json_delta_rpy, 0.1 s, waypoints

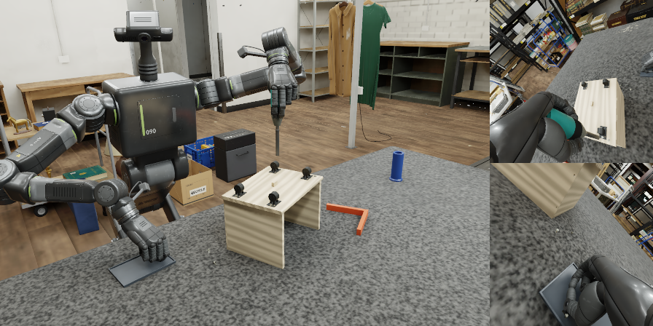R 463 -210 -1, 0 0 -100, 89 46 0, 0, tips 18 39 106, 19 52 108, 6 44 67, -10 41 60, -22 40 54. L 489 199 343, 1 -1 -100, -87 50 -1, 28, tips 15 -21 124, 24 -64 125, 7 -64 125, -10 -43 56, -22 -42 51. Base. Camera 1324 -484 600, -78 52 -35, 57 82 -4

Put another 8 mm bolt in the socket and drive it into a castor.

{"right": {"position": {"x": 0.2, "y": -0.5, "z": -0.4}, "rotation": {"roll": -0.1, "pitch": 0.1, "yaw": 0.0}, "thumb": {"thumb_x": 0.1, "thumb_y": 2.3, "thumb_z": -1.4}, "index": {"index_x": 0.0, "index_y": -2.6, "index_z": -1.1}, "middle": {"middle_x": -0.1, "middle_y": -0.1, "middle_z": -0.4}, "ring": {"ring_x": -0.1, "ring_y": 0.3, "ring_z": -0.3}, "little": {"little_x": 0.3, "little_y": 0.1, "little_z": -0.2}}, "left": {"position": {"x": -0.3, "y": 0.0, "z": 1.3}, "grip": 0.14, "thumb": {"thumb_x": 1.5, "thumb_y": -25.0, "thumb_z": -7.0}, "index": {"index_x": -2.3, "index_y": 10.2, "index_z": -3.2}, "middle": {"middle_x": -0.7, "middle_y": 13.0, "middle_z": -6.0}, "ring": {"ring_x": 0.2, "ring_y": 0.3, "ring_z": -0.6}, "little": {"little_x": 0.4, "little_y": 0.0, "little_z": 0.0}}, "base": {"forward": -0.1, "left": 0.5, "turn_left": 0.0}}
